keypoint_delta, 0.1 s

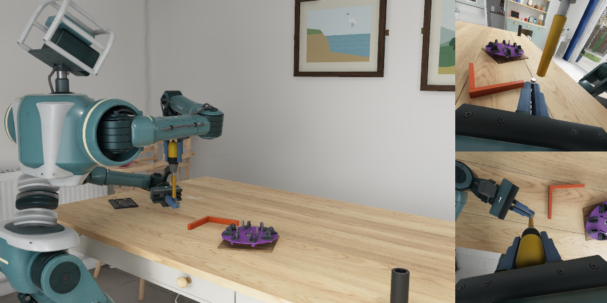R -191 301 1881, 0 100 1, 95 0 -33, 36. L -187 471 1894, 44 21 -87, -89 0 -45, 4. Base. Camera 543, 0 14 99, 100 0 0

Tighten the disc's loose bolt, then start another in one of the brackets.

R500499500534500488467500511 L500500500503501502495501498 B500500500
